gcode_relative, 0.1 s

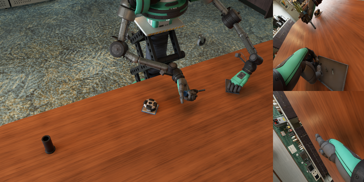R 578 -123 901, 87 26 42, 49 -33 -81, 0, tips 65 95 80, 22 47 79, 5 46 78, -11 43 76, -30 53 79. L 542 193 764, 0 -1 -100, -18 98 -1, 3, tips 17 -34 106, 18 -60 108, 6 -43 74, -10 -40 66, -21 -39 60. Base. Camera 1253 -804 1810, -63 32 -70, 44 90 2

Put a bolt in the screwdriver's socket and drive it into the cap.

T2 G91 G1 X0.1 Y-0.2 Z-0.7 A0.0 B0.0 C0.0 S3.5
